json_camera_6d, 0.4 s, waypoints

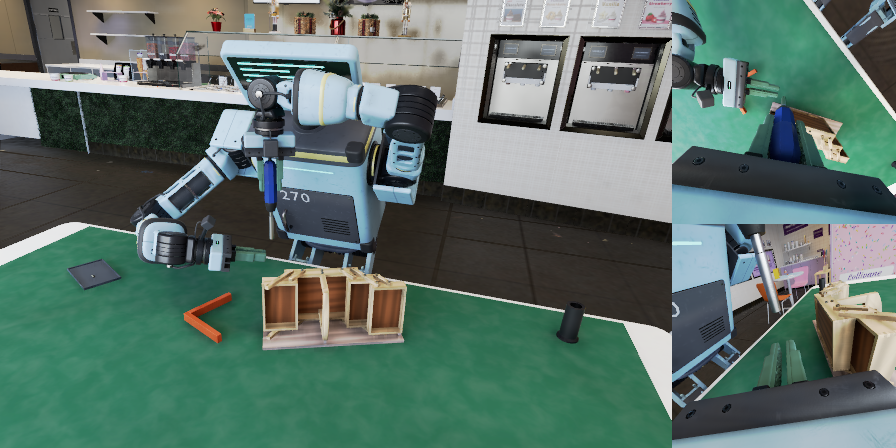R -186 78 1091, 96 10 27, 22 38 -90, 8. L -153 -90 1027, -3 93 38, 98 -5 21, 29. Base. Camera 1386, 3 -93 -38
{"right": {"position": [-0.186, 0.078, 1.091], "rotation": [0.198, -0.919, -0.340, 0.215, 0.379, -0.900], "gripper": 0.008}, "left": {"position": [-0.153, -0.090, 1.027], "rotation": [-0.212, -0.375, 0.902, 0.977, -0.050, 0.209], "gripper": 0.029}, "base": [0.000, 0.000, 0.000]}

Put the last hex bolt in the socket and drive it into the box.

{"right": {"position": [-0.322, 0.086, 1.122], "rotation": [0.556, -0.714, -0.426, 0.080, 0.556, -0.827], "gripper": 0.009}, "left": {"position": [-0.153, -0.091, 1.027], "rotation": [-0.212, -0.375, 0.902, 0.977, -0.051, 0.209], "gripper": 0.000}, "base": [0.000, 0.000, 0.000]}
